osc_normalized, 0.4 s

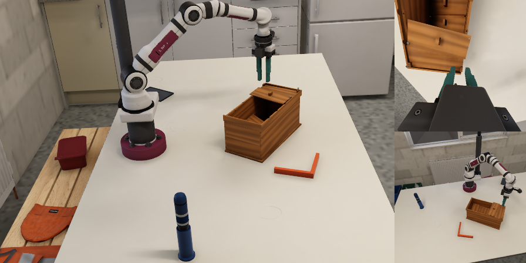R 465 194 183, 0 0 -100, -86 50 0, 24. Camera 363 -1603 975, -8 87 -49, 100 5 -8

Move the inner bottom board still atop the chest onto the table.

[0.064, -0.284, 0.061, 0.005, -0.006, -0.109, 0.41]
